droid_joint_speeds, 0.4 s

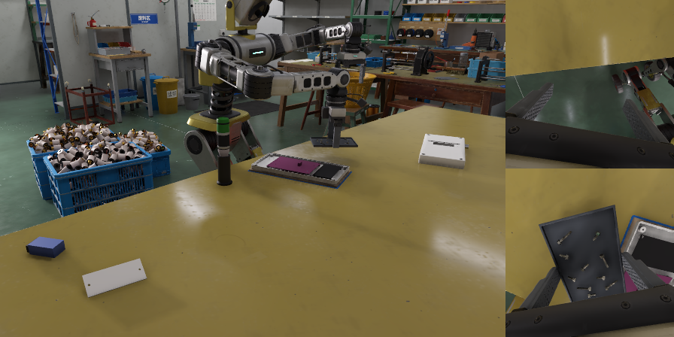R joints 79 26 -85 89 -100 90 31, 473 -90 81, 0 -1 -100, 53 -85 1, 96. L joints 115 77 -103 116 -80 97 5, 364 341 212, 0 0 -100, -57 -82 0, 110. Torso joints 352. Base. Camera 955 -1370 490, -50 79 -36, 85 53 0

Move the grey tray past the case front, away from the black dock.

[0.02, -0.69, -0.03, -0.47, -0.03, 0.01, 0.21, 0.22, 0.00, 0.00, 0.00, 0.00, 0.00, 0.00, 0.00, 0.00, 0.000, 0.000, 0.000, 0.000]
